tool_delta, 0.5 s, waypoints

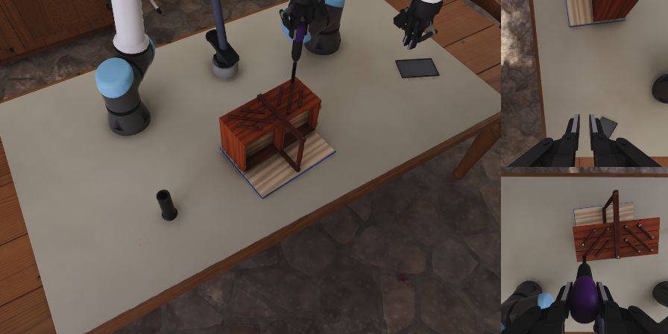R 140 737 953, 0 100 0, -87 0 -50, 34. L 480 796 980, 0 100 1, -49 0 87, 14. Camera 1119, 0 83 55, 100 0 0

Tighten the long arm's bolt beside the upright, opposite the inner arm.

R500500504500499500490 L500500500
